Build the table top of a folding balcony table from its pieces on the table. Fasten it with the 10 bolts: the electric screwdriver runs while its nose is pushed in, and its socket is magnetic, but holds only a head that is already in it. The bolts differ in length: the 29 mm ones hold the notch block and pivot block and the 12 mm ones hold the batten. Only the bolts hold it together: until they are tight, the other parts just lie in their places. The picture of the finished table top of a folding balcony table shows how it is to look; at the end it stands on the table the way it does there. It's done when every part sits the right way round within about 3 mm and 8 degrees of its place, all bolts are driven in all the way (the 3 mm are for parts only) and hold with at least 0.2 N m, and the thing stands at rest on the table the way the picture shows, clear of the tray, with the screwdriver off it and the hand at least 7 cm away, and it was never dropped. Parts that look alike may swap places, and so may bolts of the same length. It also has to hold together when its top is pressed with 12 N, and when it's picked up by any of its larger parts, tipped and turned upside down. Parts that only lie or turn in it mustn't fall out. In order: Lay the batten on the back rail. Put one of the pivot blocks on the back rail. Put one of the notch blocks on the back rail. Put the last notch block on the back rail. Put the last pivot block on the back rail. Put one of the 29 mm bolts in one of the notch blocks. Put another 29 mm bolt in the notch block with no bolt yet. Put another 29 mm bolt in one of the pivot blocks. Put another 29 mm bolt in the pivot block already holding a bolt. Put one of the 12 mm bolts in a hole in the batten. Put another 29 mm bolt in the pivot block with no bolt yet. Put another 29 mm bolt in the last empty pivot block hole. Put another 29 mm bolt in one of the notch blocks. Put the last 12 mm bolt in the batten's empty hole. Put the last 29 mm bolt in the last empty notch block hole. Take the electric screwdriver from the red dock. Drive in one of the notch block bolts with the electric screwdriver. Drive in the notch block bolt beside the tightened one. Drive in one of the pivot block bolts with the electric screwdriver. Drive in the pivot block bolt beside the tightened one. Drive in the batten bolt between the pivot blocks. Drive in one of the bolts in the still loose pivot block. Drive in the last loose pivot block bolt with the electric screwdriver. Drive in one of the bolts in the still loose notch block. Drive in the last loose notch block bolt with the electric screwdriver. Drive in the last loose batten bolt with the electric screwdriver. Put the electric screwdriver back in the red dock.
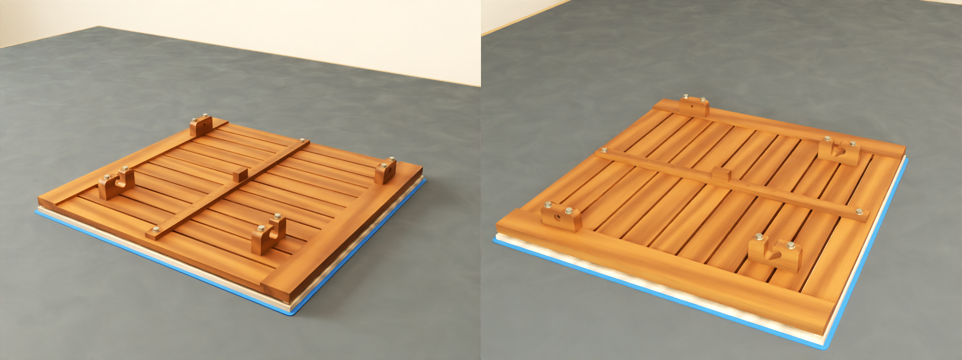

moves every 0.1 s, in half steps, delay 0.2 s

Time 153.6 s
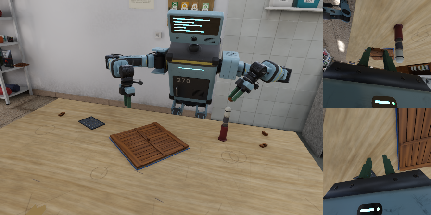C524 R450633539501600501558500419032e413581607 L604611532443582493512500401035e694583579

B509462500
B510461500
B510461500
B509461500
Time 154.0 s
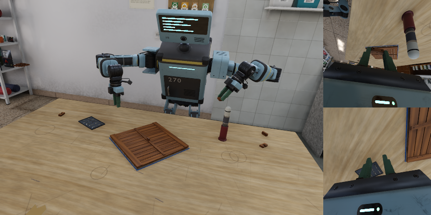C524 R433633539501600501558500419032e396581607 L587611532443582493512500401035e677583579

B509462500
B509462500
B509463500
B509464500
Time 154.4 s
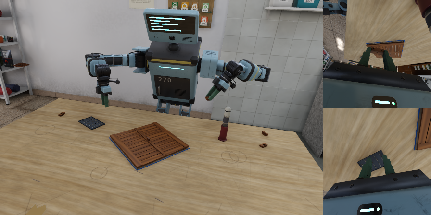C524 R415633539501600501558500419032e378581607 L570611532443582493512500401035e660583579

B508465500
B508467500
B508469500
B507471500
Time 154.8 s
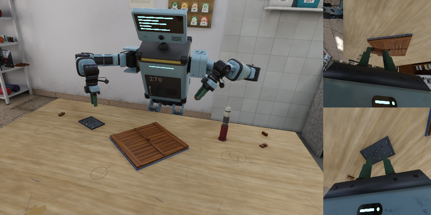C524 R401633539501600501558500419032e366581607 L555611532443582493512500401035e648583579

B506474500
B506476500
B505479500
B504482501
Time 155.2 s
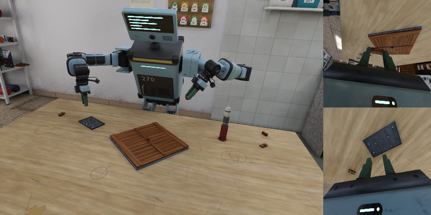C524 R386633538501600501558500419032e350581607 L541611532443582493512500401035e632583579

B504485500
B503487500
B502491500
B501494500
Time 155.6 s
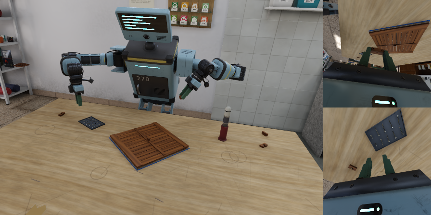C524 R379633538501600501558500419032e343581607 L533611532443582493512500401035e625583579

hold
hold
hold
hold
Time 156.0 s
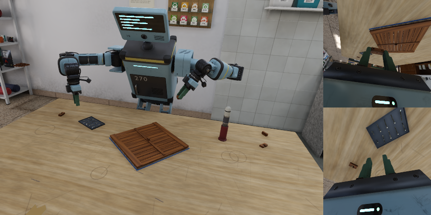C524 R376633538501600501558500419032e341581607 L531611532443582493512500401035e623583579

hold
hold
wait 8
Le500512498
hold
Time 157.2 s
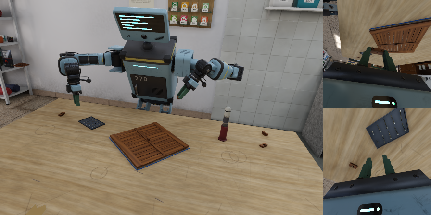C524 R377633538501600501558500419032e342581607 L531611532443582493512500401035e623583579

Le497520495
Le494526493
L498500499e494524493
L493504496496502501500
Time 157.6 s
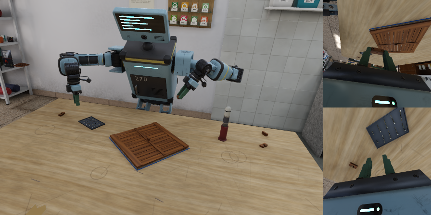C524 R377633538501600501558500419032e342580607 L531611532443582493512500401035e623588578

L486506491488504503500
L476510485480508503500e498502492
L468512477472512504500
L465514471468514505500
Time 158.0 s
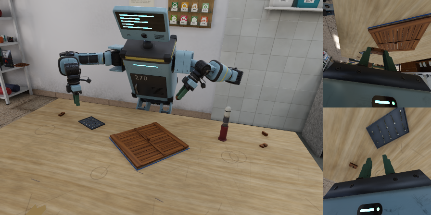C524 R377633538501600501558500419032e342580607 L528613530441580488508492401035e622589576

L463514472466514506500
L461514472466514506500
L459516475468516503500
L460516479469518499500
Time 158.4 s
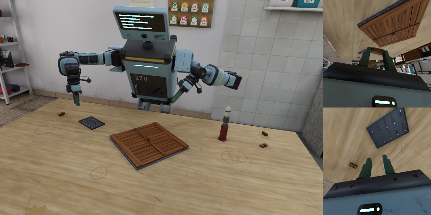C524 R377633538501600501558500419032e342580607 L520616524436573476498468405035e619598572

L463516482469518497500
L463516484470520495500
L463516484471520492500
L465516482471520492500
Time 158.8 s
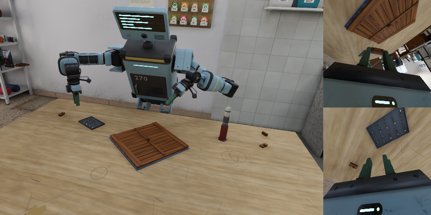C524 R377633538501600501558500419032e342580607 L511620519434568469484447417035e612609567

L464518480471520490500
L466516479473522490500
L467514481473522490500
L465516482473520488500
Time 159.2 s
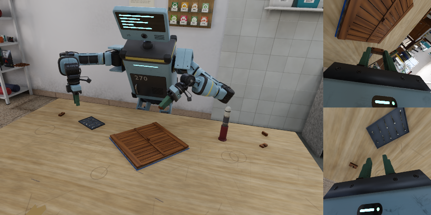C524 R377633538501600501558500419032e342580607 L504623515433566466468433434035e605616561

L463518482473520488500
L463518482473522488500
L465516482473520488500
L467516481474520487500
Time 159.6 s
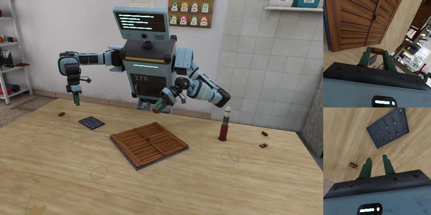C524 R376633538501600501558500419032e342580607 L496627511433565463452425455035e598621556

L467516481474520487500
L469516481473522488500
L469516483473522488500
L465518483474520487500
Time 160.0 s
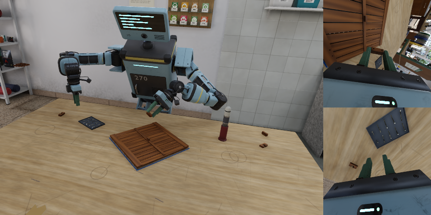C524 R376633538501600501558500419032e342580607 L488630506434563460439423480035e592623552

L463518482474520486500
L463516482474520486500
L463516484474520487500
L463518484473520488500
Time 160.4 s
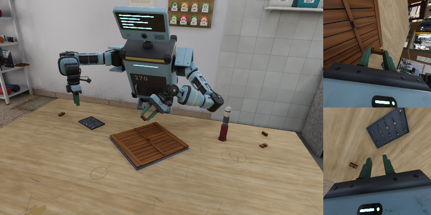C524 R376633538501600501558500419032e342580607 L480634502434562458430429505035e586625548

L465518483472520486500
L467518483474520486500
L467516483474520486500
L467514481474520486500
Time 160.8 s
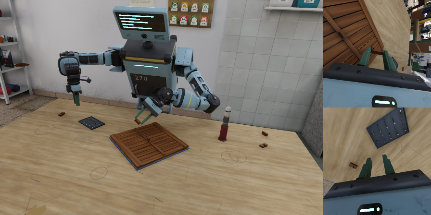C524 R377633538501600501558500419032e342580607 L472638498434561456426440530035e580625544

L467516481474520486500
L465514483474520486500
L464514486474520486500
L463516484474520484500
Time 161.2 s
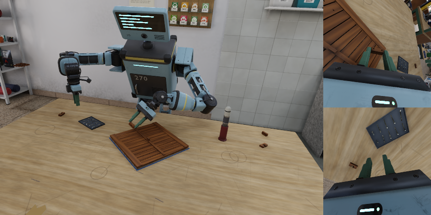C524 R377633538501600501558500419032e342580607 L465641494434559454426457552035e574625541

L465516482476520483500
L465516482476520483500
L467516483474520486500
L467518483474520486500
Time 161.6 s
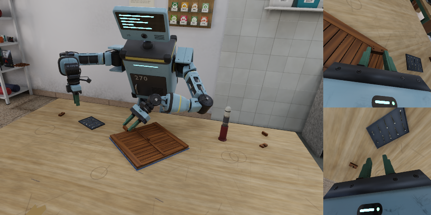C524 R377633538501600501558500419032e342580607 L457644491434559453431478569035e567623537

L470518484478518487500
L474518487483514488500
L482520494488510491500e483510496
L491522498493504496500
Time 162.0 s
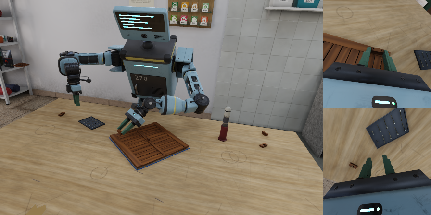C524 R377633538501600501558500419032e342580607 L451648488434558452439495579035e562621534

L498518500
L500508500
hold
hold
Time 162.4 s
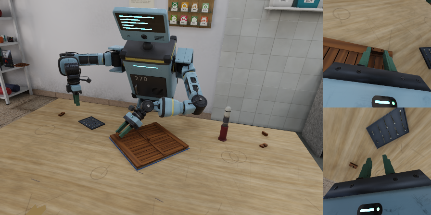C524 R377633538501600501558500419032e342581607 L449652487434558452441501581035e559624534

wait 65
L500500502
L499504502500502500500
L499510504500504500500
L499510502
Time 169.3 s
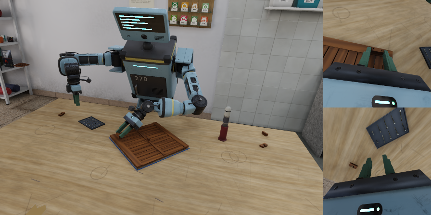C524 R377633538501600501558500419032e342581607 L449652487434558452442501581035e560624534

L500508498
L500506498
L500506500
L502506500
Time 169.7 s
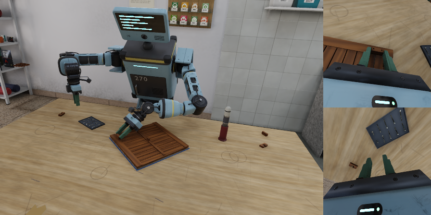C524 R377633538501600501558500419032e342581607 L449654487433558453443501582035e560624535

hold
L502504500
L500504500
L500500500
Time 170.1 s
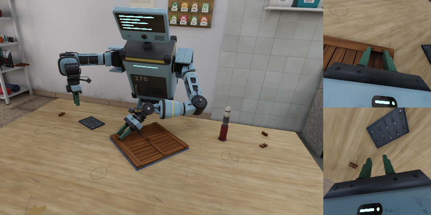C524 R377633538501600501558500419032e342581607 L449655487433557453443501582035e560624535

hold
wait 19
L500500500500500500514
L500500500500500500512
hold
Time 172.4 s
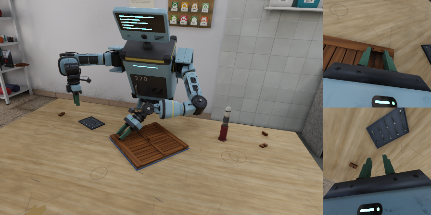C524 R377633538501600501558500419032e342581607 L449655487433558453443501582035e560624535

hold
L500500500500500500503
hold
hold
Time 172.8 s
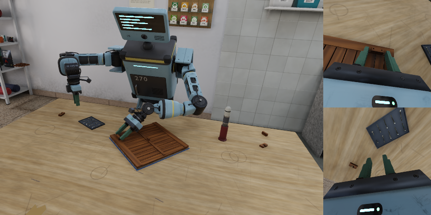C524 R377633538501600501558500419032e342581607 L449655487433558453443501582050e560624535

L500494498
L500482498
L500468498
L498458499
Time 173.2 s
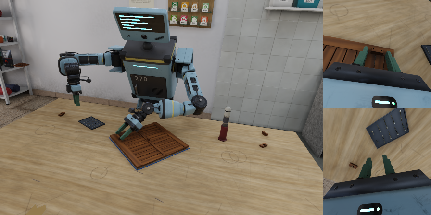C524 R377633538501600501558500419032e342581607 L449654487433558453443501582050e560624535

L498462499
L498472500
L500486502
hold
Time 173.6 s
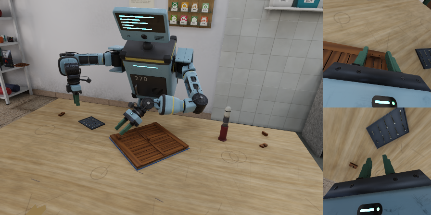C524 R376633538501600501558500419032e342581607 L448646487433558453443501582050e560620532

hold
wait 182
L500498500
R497502503501502498500 L500490500
R493504506503506495500 L502478501
